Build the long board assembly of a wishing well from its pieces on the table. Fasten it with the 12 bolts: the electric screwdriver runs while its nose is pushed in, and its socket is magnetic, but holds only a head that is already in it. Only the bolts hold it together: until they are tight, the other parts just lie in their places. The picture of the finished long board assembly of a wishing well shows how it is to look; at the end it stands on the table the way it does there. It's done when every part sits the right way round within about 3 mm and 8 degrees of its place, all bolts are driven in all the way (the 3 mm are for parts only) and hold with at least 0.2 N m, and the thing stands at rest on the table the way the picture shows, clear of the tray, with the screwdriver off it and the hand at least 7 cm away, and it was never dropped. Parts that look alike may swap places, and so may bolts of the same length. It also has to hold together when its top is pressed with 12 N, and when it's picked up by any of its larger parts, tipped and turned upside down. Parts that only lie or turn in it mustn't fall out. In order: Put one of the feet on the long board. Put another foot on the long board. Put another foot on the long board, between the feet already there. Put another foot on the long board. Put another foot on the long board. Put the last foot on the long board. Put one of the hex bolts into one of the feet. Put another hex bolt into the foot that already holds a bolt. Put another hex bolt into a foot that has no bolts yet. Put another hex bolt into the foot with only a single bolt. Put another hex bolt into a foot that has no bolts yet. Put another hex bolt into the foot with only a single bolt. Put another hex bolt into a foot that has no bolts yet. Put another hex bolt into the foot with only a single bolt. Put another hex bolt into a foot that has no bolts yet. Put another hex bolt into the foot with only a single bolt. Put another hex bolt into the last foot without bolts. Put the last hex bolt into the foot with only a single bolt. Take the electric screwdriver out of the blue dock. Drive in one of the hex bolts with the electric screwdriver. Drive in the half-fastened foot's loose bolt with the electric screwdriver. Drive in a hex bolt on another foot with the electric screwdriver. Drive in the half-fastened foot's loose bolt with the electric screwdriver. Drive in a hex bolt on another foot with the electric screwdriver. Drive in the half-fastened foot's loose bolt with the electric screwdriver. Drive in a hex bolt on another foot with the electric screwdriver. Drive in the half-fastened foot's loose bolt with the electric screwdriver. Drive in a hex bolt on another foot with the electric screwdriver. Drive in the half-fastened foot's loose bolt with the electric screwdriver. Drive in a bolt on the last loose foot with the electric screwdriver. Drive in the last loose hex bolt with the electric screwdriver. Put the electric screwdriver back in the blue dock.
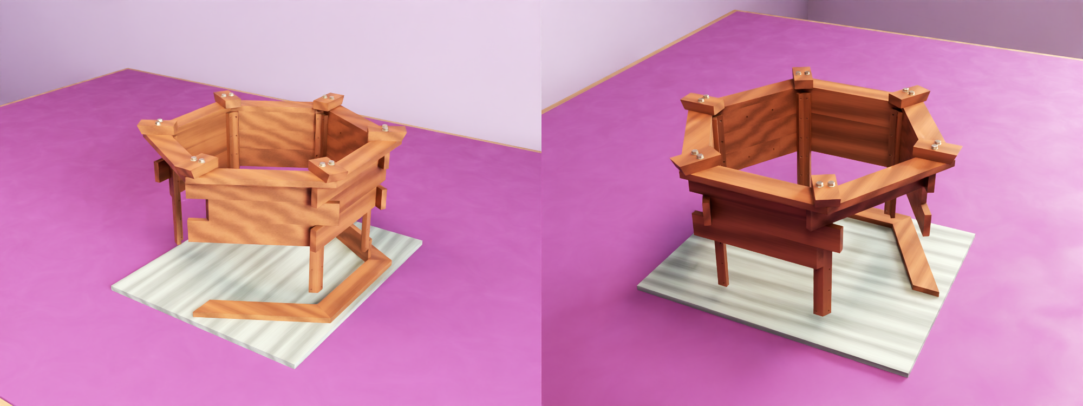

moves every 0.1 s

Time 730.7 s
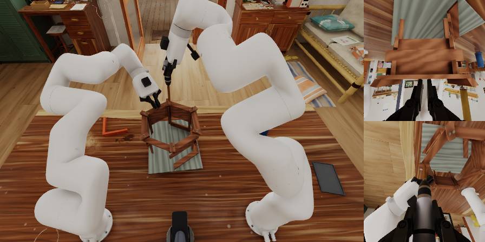C550 R482608410465594493522501402029e539577318 L467651401551555433580499560010e424593344

R500506500
R499506500
R499507500
R499507500
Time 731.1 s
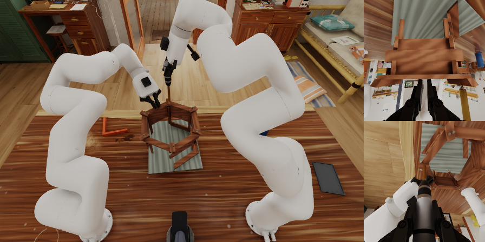C550 R482609410465594493522501402029e538577318 L467651401551555433580499560010e424593344

R499507501e502497496
R500508500
hold
hold
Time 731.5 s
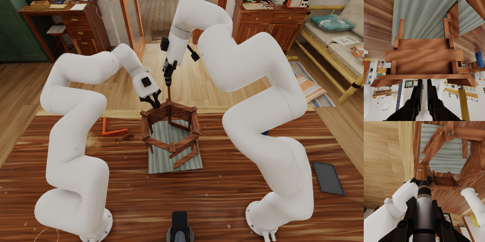C550 R482610410465593493522500402029e539577318 L467651401551555433580499560010e424593344

hold
hold
hold
R497508500
